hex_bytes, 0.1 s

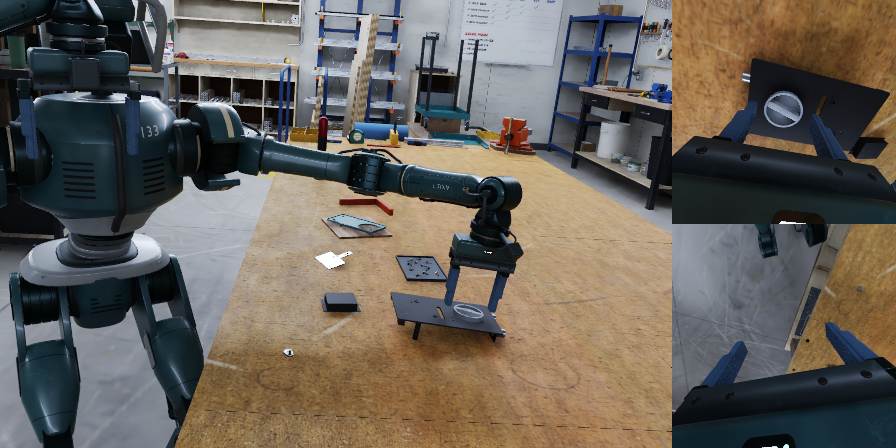R -316 159 777, 0 100 0, 86 0 52, 110. L 278 453 1024, -11 99 0, -99 -11 -3, 72. Base. Camera 511, 2 30 95, 100 -6 0

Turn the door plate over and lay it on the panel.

8008008008008008000007FC7F9815800800800574800800800
